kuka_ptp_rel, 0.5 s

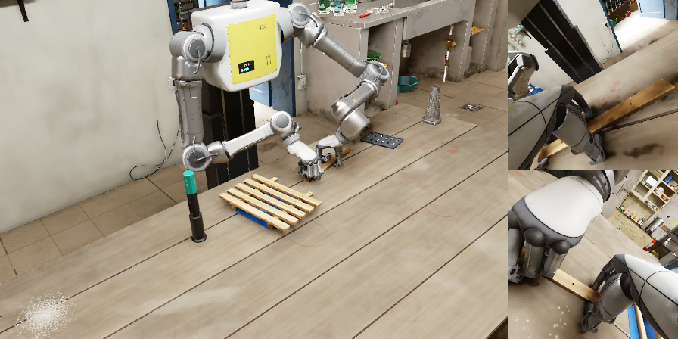R joints 6 14 -64 116 -22 -84 58, 414 3 3, 5 1 -100, 99 14 6, 15, tips 16 26 121, 18 68 124, 7 47 80, -11 44 71. L joints 39 39 -62 112 90 -93 -90, 389 124 4, -2 0 -100, 96 28 -2, 21, tips 15 -25 122, 17 -77 123, 7 -47 80, -11 -44 72. Torso joints 753. Base. Camera 1455 -977 876, -71 50 -50, 61 79 -7

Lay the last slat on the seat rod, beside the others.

R: GRIP(0.0)
R: SET_thumb({thumb_x 1.0, thumb_y 12.0, thumb_z -3.9})
R: SET_index({index_x 2.4, index_y -12.8, index_z -5.9})
R: SET_middle({middle_x 0.0, middle_y 0.0, middle_z -4.1})
R: SET_ring({ring_x 0.0, ring_y 0.2, ring_z -2.6})
L: GRIP(21.2)
